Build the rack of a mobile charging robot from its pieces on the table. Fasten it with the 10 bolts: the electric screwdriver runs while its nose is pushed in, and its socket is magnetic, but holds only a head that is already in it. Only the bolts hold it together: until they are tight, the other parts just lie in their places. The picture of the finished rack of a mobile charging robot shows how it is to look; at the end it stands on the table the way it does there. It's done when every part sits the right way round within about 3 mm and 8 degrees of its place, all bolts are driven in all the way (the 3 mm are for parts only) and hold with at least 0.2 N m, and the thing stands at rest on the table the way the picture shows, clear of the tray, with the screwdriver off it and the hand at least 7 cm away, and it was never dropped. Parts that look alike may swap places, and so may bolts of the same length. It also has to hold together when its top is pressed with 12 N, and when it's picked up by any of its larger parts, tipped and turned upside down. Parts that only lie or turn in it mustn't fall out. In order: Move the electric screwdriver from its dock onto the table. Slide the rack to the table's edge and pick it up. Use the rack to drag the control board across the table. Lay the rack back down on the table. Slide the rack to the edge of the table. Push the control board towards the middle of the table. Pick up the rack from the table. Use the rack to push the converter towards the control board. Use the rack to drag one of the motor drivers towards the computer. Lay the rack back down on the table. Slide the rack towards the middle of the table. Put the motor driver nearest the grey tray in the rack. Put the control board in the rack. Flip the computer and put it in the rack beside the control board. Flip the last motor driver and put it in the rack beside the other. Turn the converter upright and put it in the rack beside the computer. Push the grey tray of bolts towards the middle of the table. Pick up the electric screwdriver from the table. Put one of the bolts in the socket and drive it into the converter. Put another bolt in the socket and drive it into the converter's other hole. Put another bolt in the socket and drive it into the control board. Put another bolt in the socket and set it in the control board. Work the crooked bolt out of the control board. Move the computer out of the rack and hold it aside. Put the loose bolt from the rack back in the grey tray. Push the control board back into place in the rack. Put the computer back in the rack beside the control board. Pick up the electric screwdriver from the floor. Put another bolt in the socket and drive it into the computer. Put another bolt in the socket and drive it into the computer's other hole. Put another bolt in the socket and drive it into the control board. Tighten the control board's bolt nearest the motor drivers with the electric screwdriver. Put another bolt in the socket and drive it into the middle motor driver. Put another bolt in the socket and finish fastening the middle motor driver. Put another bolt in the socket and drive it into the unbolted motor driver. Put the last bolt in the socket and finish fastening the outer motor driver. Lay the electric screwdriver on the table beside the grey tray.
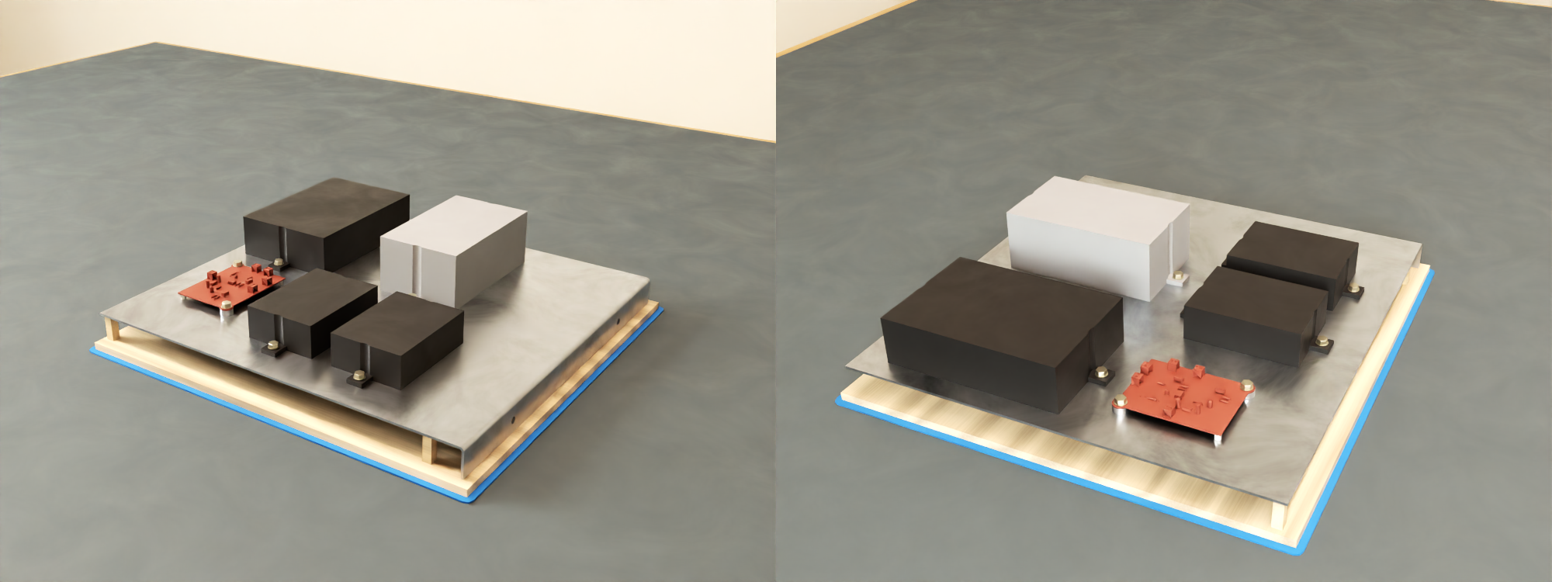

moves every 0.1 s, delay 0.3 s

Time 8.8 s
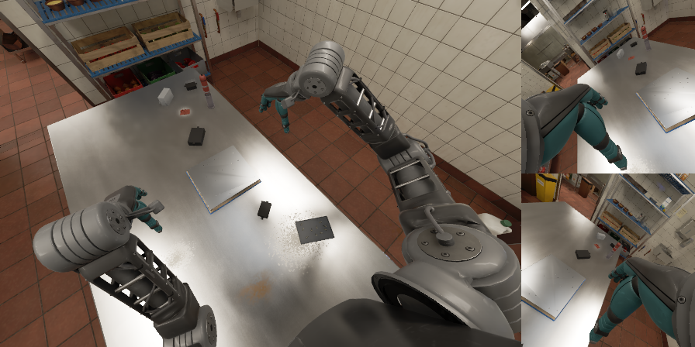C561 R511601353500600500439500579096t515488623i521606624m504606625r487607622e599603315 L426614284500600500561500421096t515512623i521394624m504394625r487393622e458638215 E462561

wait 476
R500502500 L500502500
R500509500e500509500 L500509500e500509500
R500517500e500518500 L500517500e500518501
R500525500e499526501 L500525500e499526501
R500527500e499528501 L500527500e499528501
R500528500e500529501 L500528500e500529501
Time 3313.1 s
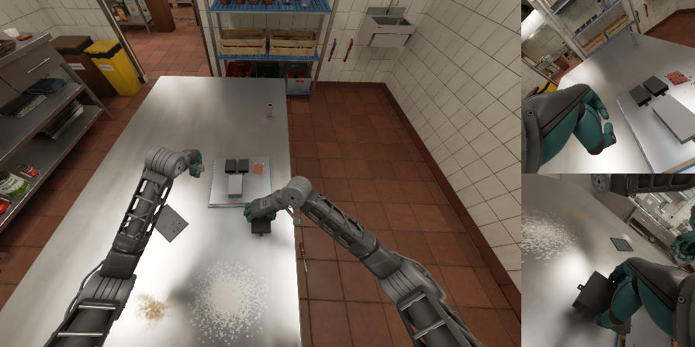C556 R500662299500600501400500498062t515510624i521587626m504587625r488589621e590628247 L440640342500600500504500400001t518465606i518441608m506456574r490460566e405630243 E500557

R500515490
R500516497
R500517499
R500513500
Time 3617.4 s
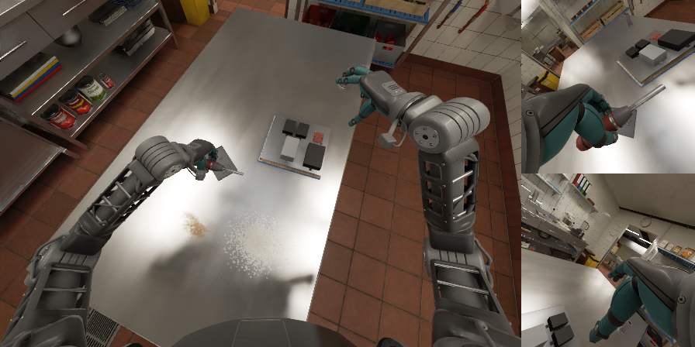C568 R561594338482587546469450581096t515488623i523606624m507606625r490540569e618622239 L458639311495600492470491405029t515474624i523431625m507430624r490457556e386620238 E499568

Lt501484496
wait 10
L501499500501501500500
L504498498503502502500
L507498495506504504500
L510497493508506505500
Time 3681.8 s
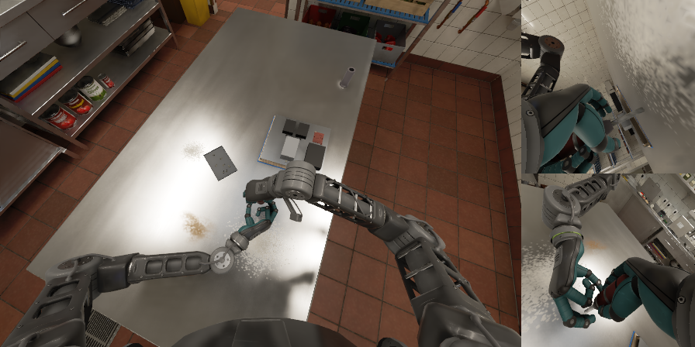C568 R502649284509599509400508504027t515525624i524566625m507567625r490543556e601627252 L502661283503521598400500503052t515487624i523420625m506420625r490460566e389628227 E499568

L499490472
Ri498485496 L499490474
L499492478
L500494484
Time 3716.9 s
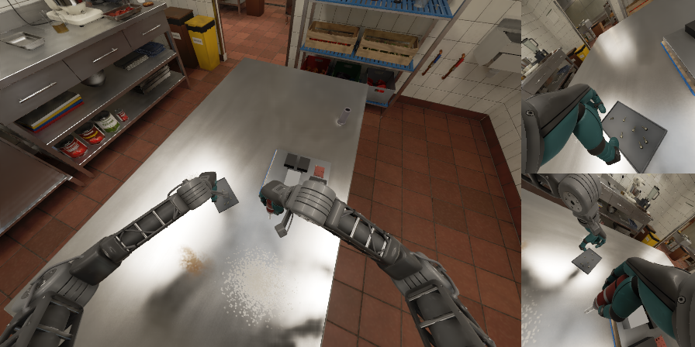C558 R509632303501600497440503580027t515525624i524566625m506567625r490543556e598623252 L454659330500600501517501401030t516486611i517426608m506456574r490460566e388617245 E500558

L503508497500483501500i501505499
L505514496500486501500t500495500i500503500
L505520497500492500500t500493500
L505522500t500502499i500503499m500500499
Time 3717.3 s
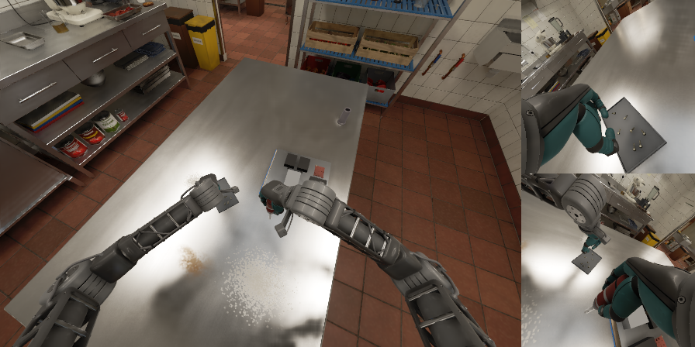C558 R509632303501600497440503580027t515525624i524566625m506567625r490543556e598623252 L455660329500600501543501410011t517473607i518438608m507456574r490460566e395622247 E500558

L502516501t500499498i500505498m500500497r500500498
Lt501498497i501506497r500500497
Rt503531489 Lm500500497r500500497
Lt500496499m500500497r500500497
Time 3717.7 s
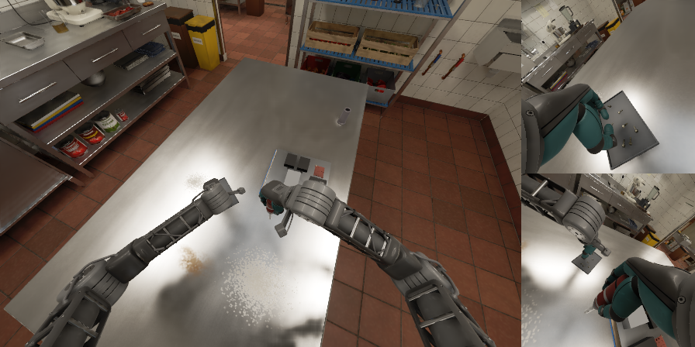C558 R509632303501600497440503580027t515525624i524566625m506567625r490543556e598623252 L457668328499600501552501415005t517469606i518442607m507456574r490460566e400626247 E500558

Lt500499501i499495502m500500502r500500503
Lt500500502i499494503m500500502
hold
Lm500500502
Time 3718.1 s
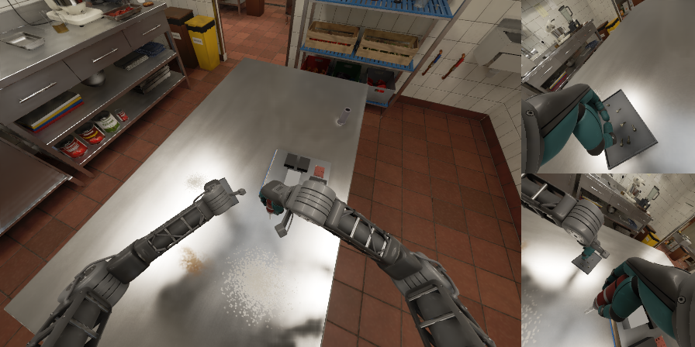C558 R509632303501600497440503580027t515525624i524566625m506567625r490543556e598623252 L457669328499600501552501414000t518465604i519447605m507456570r490460562e400626247 E500558

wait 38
L500500500500499500500
L502503502500497500500e504500504
L504507503500493500500
L507510504500489500500
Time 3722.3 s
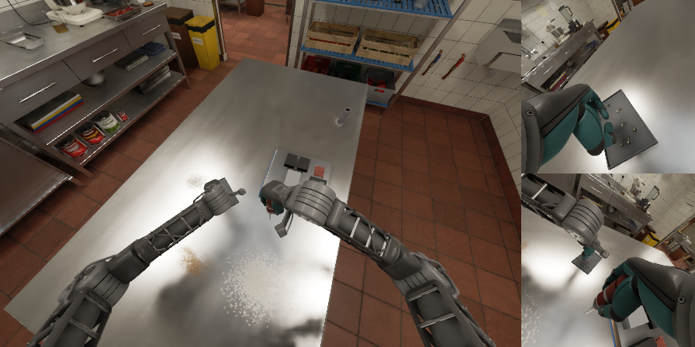C558 R509632303501600497440503580027t515525624i524566625m506567625r490543556e598623252 L457669328499600501552501414002t518465606i518441608m507456574r490460566e400626247 E500558

L509513504500487500500
L508513504500488500500
L506511503500490500500
L503510502
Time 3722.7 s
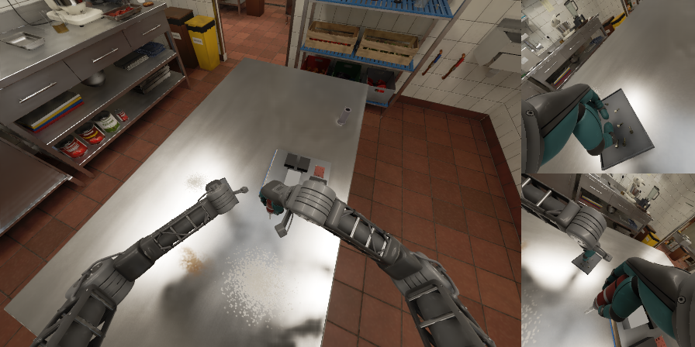C558 R509632303501600497440503580027t515525624i524566625m506567625r490543556e598623252 L459671329499600501559501419002t518465606i518441608m507456574r490460566e404627248 E500558

L501511501
L500508500
hold
hold
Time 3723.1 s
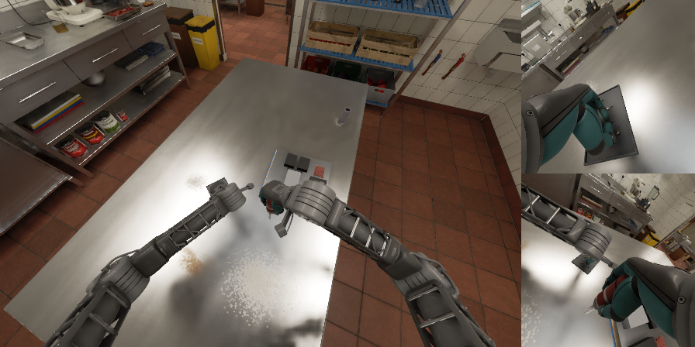C558 R509632303501600497440503580027t515525624i524566625m506567625r490543556e598623252 L461676330499600501570501428002t518465606i518441608m507456574r490460566e411630250 E500558

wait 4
Lt500499501i500501501
Lt499495501i500505501
L500499500i500505500
Li501505500
Li500505500
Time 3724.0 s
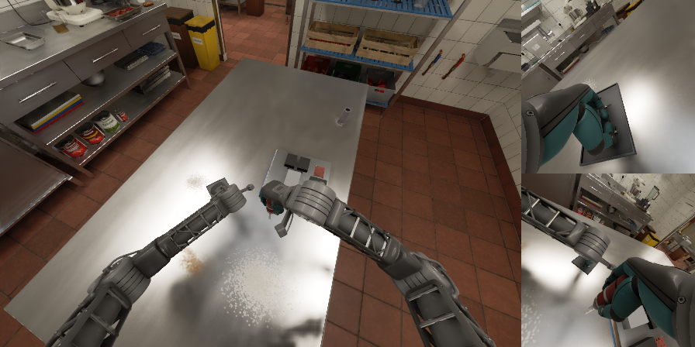C558 R509632303501600497440503580027t515525624i524566625m506567625r490543556e598623252 L461678330499600501570501428002t518465606i518441608m507456574r490460566e412630249 E500558

Lt500497500i500504500
Lt500501500i500501500
Lt501498498i501502498
Lt501497497i501503497m500500497r500500497
